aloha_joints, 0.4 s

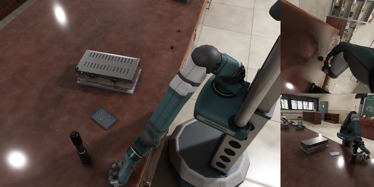R joints -72 41 102 -26 -69, 302 650 23, 73 41 -55, -50 86 -2, 0, tips 18 36 106, 19 53 107, 6 43 70. Torso joints 460. Base. Camera 13 847 944, 34 -53 -78, -84 -53 -1
[-1.253, 0.723, 1.772, -0.460, -1.211, 0.00, 0.018, 0.036, 0.106, 0.019, 0.053, 0.107, 0.006, 0.043, 0.070, 0.460, 0.000, 0.000, 0.000]

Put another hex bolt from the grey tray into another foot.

[-1.258, 0.718, 1.779, -0.461, -1.207, 0.00, 0.018, 0.037, 0.105, 0.019, 0.052, 0.107, 0.006, 0.043, 0.070, 0.460, 0.000, 0.000, 0.000]
